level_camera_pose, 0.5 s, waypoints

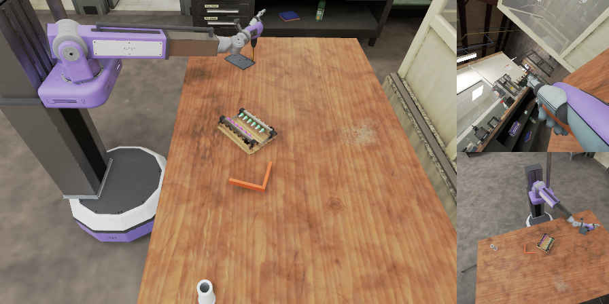R 122 681 1485, -9 -3 100, 99 -7 9, 0, tips 66 95 80, 22 32 68, 5 31 69, -11 30 69, -28 37 72. Base. Camera 1655, 0 75 66, 100 0 0
R530670621491497600599493509000t500500500i500500500m500500500r500500500l500500500 B500500500

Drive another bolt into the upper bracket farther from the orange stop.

R533670621492497600599492508000t499501500i500501494m500501493r500501495l500500498
